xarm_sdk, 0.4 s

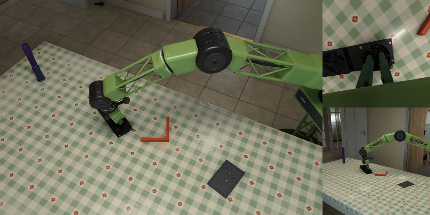R 1064 -193 39, -23 -10 -97, -41 91 0, 17. Base. Camera 1068 584 1084, -16 -60 -78, -97 25 0
arm.set_servo_cartesian([1064.2, -193.2, 38.6, 179.7, -14.8, -155.5])
arm.set_gripper_position(136)
base.move(0.0, 0.0, 0.0)

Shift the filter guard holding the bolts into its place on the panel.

arm.set_servo_cartesian([1064.2, -193.2, 35.6, 179.7, -14.8, -155.5])
arm.set_gripper_position(0)
